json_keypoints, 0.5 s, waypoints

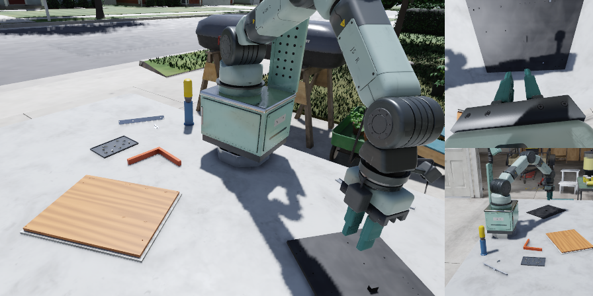R 331 466 152, 0 -1 -100, 52 85 -1, 26. Camera 778 489 527, -70 -53 -48, -61 79 3
{"arm": {"points": [331.2, 466.9, 271.5, 318.8, 446.0, 151.8, 342.8, 485.0, 151.3]}}

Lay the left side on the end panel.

{"arm": {"points": [298.3, 515.0, 170.1, 283.4, 496.5, 50.3, 312.5, 531.8, 49.9]}}
